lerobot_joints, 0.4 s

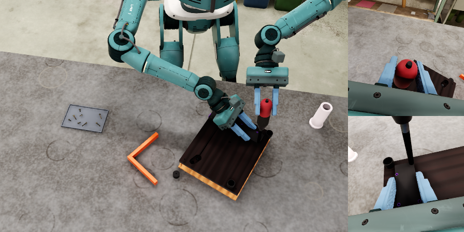R joints 81 22 -96 84 -120 25 26, 598 67 825, 51 66 -55, 79 -61 0, 38. L joints 116 27 -113 98 -134 53 79, 640 71 1013, 88 -13 -45, -20 -98 -10, 34. Torso joints 270. Base. Camera 1154 -239 1830, -54 6 -84, 10 100 0
{"right_j1.pos": 80.9, "right_j2.pos": 21.7, "right_j3.pos": -96.3, "right_j4.pos": 83.7, "right_j5.pos": -119.8, "right_j6.pos": 24.8, "right_j7.pos": 26.3, "right_grip.pos": 35, "left_j1.pos": 116.2, "left_j2.pos": 26.8, "left_j3.pos": -112.6, "left_j4.pos": 97.5, "left_j5.pos": -133.6, "left_j6.pos": 53.0, "left_j7.pos": 78.6, "left_grip.pos": 31, "t1.pos": 269.6, "forward.pos": 0.0, "left.pos": 0.0, "turn_left.pos": 0.0}

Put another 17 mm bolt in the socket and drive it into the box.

{"right_j1.pos": 80.8, "right_j2.pos": 21.6, "right_j3.pos": -96.5, "right_j4.pos": 83.3, "right_j5.pos": -119.4, "right_j6.pos": 24.4, "right_j7.pos": 25.7, "right_grip.pos": 18, "left_j1.pos": 116.0, "left_j2.pos": 25.9, "left_j3.pos": -112.7, "left_j4.pos": 97.2, "left_j5.pos": -133.8, "left_j6.pos": 53.4, "left_j7.pos": 78.4, "left_grip.pos": 9, "t1.pos": 269.8, "forward.pos": 0.0, "left.pos": 0.0, "turn_left.pos": 0.0}
